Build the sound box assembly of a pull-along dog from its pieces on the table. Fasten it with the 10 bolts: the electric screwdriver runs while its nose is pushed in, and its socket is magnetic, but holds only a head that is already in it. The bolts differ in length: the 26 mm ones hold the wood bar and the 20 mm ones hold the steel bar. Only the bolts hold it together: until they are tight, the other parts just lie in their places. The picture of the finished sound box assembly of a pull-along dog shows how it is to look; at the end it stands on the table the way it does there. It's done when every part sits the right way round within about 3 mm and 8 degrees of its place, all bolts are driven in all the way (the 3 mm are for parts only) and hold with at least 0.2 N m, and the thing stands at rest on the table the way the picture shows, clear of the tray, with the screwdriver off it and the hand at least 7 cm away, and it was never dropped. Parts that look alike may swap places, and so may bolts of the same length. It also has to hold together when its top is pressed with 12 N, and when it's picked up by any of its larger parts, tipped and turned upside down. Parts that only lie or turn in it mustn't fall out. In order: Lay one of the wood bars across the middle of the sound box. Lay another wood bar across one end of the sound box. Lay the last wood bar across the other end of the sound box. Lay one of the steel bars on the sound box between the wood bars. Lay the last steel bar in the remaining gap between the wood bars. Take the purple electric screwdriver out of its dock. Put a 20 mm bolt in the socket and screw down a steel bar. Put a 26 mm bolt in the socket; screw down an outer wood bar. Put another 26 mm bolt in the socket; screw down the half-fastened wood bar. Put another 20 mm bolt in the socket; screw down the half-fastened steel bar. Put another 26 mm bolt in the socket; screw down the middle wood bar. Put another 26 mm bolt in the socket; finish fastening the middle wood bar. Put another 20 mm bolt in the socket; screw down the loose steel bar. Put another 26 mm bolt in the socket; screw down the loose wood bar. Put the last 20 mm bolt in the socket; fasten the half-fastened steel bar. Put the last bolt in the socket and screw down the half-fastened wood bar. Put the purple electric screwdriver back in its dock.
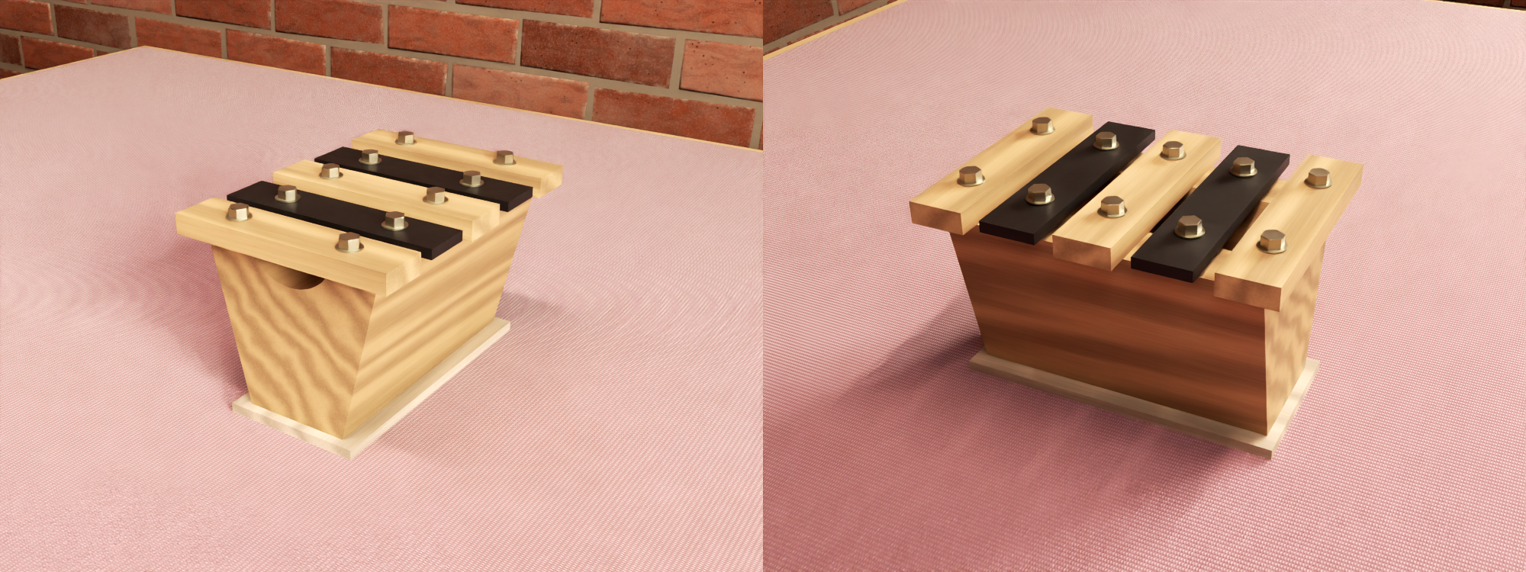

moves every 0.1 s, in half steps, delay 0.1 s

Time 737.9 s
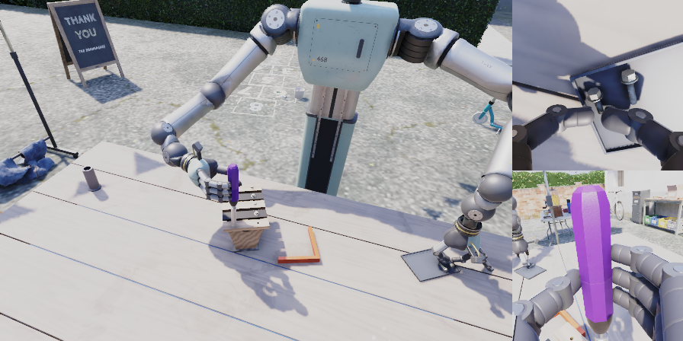C538 R487633404578499437437499422022t500479645i523518646m500518646r477518646e462619516 L659698393509600498402509517005t500512629i523398629m500490630r477398629e690581442

R502478506t500531485i500481492 L500510504
R500490504 L500508504
L500506502
hold
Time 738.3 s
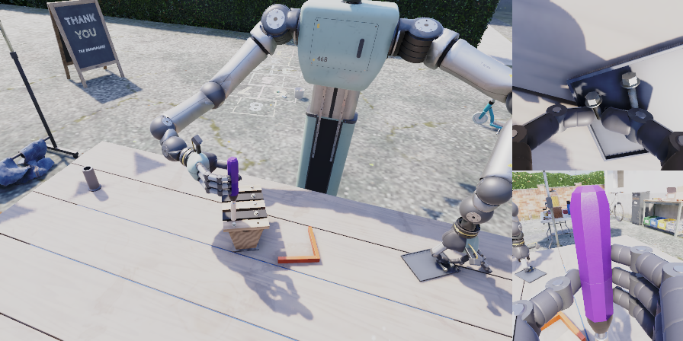C538 R487629404577499437437499423022t500479645i523518646m500518646r477518646e462619517 L659701394509600498402509517005t500512629i523398629m500490630r477398629e689582441

Rr500483494
Lt500499500m500500501
Lt500495500m500504501
hold
Lt500495500m500504501
